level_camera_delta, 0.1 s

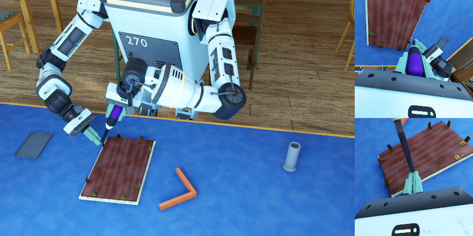R -297 809 972, 69 65 -31, -42 0 -91, 1. L -216 664 937, -43 88 20, -90 -42 -9, 32. Base. Camera 878, 0 59 81, 100 0 0

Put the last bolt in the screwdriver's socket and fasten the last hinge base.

R500499500500500500499 L500499501501501500468
